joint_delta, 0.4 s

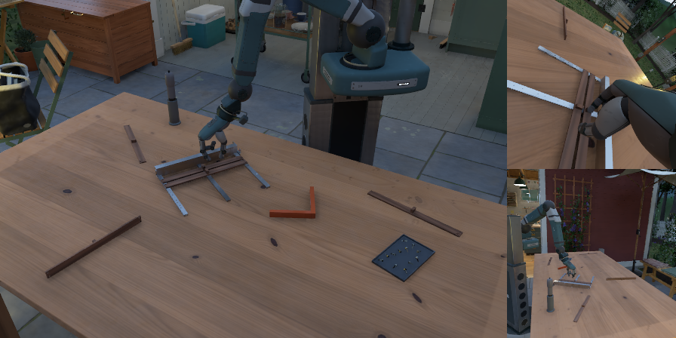R joints 83 51 118 -20 5, 134 -484 62, 4 10 -99, 4 -99 -10, 14, tips 15 26 124, 15 67 125, 6 43 74. Torso joints 711. Base. Camera 1445 -498 880, -83 9 -55, 11 99 -1

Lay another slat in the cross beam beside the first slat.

R510495466605654501t500500500i500500500m500500500 B500500500
